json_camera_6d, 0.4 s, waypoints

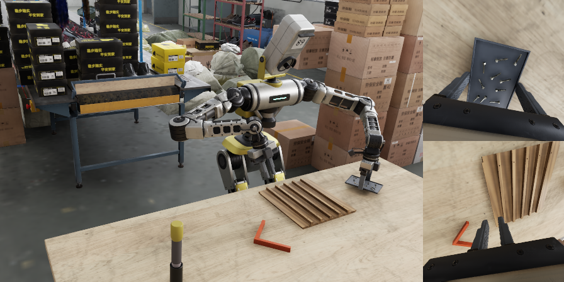R 233 129 1594, 33 90 27, 83 -42 37, 21. L 704 191 1834, -5 92 40, 60 -29 75, 96. Base. Camera 897, 5 -92 -39
{"right": {"position": [0.233, 0.129, 1.594], "rotation": [-0.445, -0.102, 0.890, 0.832, -0.415, 0.368], "gripper": 0.021}, "left": {"position": [0.704, 0.191, 1.834], "rotation": [-0.800, -0.277, 0.533, 0.598, -0.288, 0.748], "gripper": 0.096}, "base": [0.000, 0.000, 0.000]}

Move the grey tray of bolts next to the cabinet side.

{"right": {"position": [0.233, 0.129, 1.594], "rotation": [-0.445, -0.101, 0.890, 0.832, -0.416, 0.368], "gripper": 0.021}, "left": {"position": [0.703, 0.210, 1.840], "rotation": [-0.800, -0.274, 0.534, 0.598, -0.286, 0.749], "gripper": 0.086}, "base": [0.000, 0.000, 0.000]}
